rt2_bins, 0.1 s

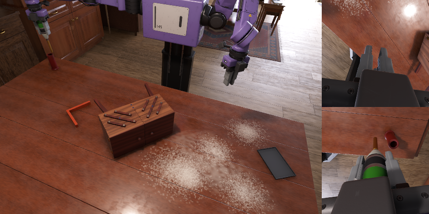R 372 -676 282, 1 1 -100, 26 -97 -1, 37. L 419 380 273, 0 0 -100, 66 -75 0, 14. Base. Camera 1192 351 785, -68 -25 -69, -36 93 3

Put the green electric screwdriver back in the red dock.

0 123 117 125 128 128 128 182 128 128 128 128 128 128 217 128 128 128
